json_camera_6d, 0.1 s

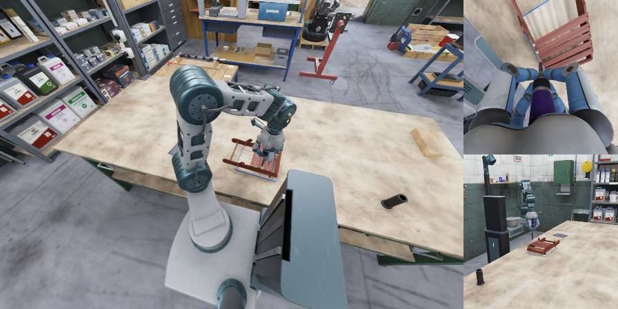R 157 -3 713, -1 56 83, 100 0 1, 20, tips 0 -20 156, 20 0 156, 0 20 156, -20 0 155. Base. Head -75 54. Camera 779, 0 -59 -81
{"arm": {"position": [0.157, -0.003, 0.713], "rotation": [-0.011, -0.825, 0.565, 1.000, -0.004, 0.015], "gripper": 0.020, "thumb": [0.000, -0.020, 0.156], "index": [0.020, 0.000, 0.156], "middle": [0.000, 0.020, 0.156], "ring": [-0.020, 0.000, 0.155]}, "base": [0.000, 0.000, 0.000], "head": [-1.310, 0.942]}

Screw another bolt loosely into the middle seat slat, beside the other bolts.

{"arm": {"position": [0.158, 0.003, 0.718], "rotation": [-0.012, -0.825, 0.564, 1.000, -0.006, 0.012], "gripper": 0.006, "thumb": [0.001, 0.000, 0.144], "index": [-0.021, 0.003, 0.124], "middle": [0.004, -0.019, 0.128], "ring": [0.017, 0.003, 0.126]}, "base": [0.000, 0.000, 0.000], "head": [-1.309, 0.942]}
